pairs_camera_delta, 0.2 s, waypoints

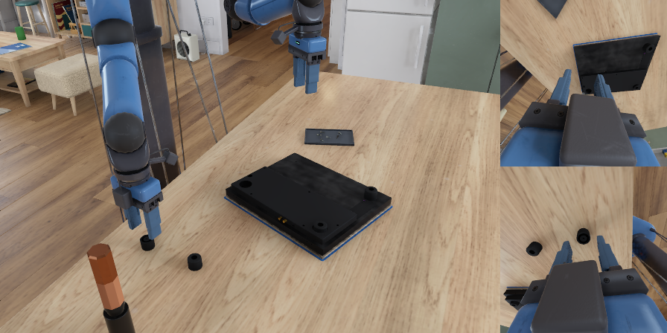R -224 127 919, 4 85 52, -82 -28 50, 50. L 138 -204 1083, 2 86 51, 42 46 -79, 46. Base. Camera 638, -4 -85 -52

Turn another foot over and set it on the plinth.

R: position x=+0 y=+6 z=+3 | L: position x=+0 y=+0 z=+0 | base forward=+0 left=+0 turn_left=+0.0
